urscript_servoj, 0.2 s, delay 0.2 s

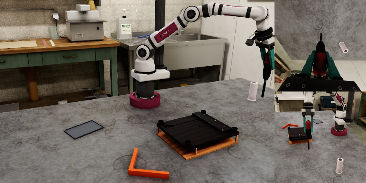R joints -43 45 50 -8 81 -67, 387 442 260, 4 37 -93, -99 12 0, 34. Camera 1182 -538 537, -87 36 -34, 38 92 0
servoj([-0.7518, 0.7868, 0.8740, -0.1422, 1.4150, -1.1663])
rq_move(147)

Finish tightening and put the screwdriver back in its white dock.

servoj([-0.9415, 0.7958, 0.8357, -0.2150, 1.3726, -0.8564])
rq_move(255)
